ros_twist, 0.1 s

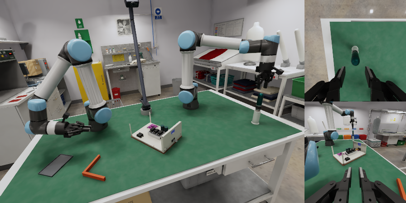R 361 -442 928, 17 97 -19, 99 -17 0, 17. L 503 674 1039, 3 -1 -100, 0 -100 1, 48. Camera 1167 -251 1360, -89 24 -38, 29 95 -8

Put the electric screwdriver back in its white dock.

finished: true
